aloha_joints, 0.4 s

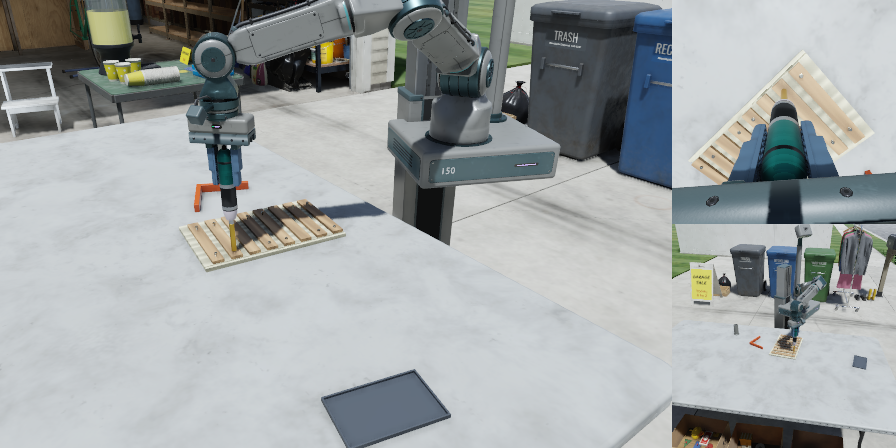R joints 37 61 -59 72 51 74 107, 318 -573 173, 0 0 -100, -36 -93 0, 30. Torso joints 510. Base. Camera 1304 -560 556, -88 17 -44, 20 98 0
[0.640, 1.056, -1.024, 1.252, 0.884, 1.292, 1.864, 0.27, 0.510, 0.000, 0.000, 0.000]

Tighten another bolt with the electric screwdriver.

[0.640, 1.062, -1.021, 1.255, 0.886, 1.284, 1.863, 0.00, 0.509, 0.000, 0.000, 0.000]
